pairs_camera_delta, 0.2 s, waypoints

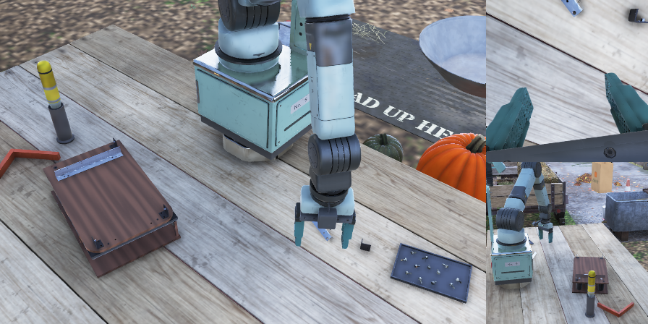R 156 151 1017, 1 75 66, 100 4 -6, 80. Camera 871, -1 -75 -66

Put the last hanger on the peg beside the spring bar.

position x=+49 y=-6 z=+23 rotation rx=+0.0 ry=-4.9 rz=-4.3
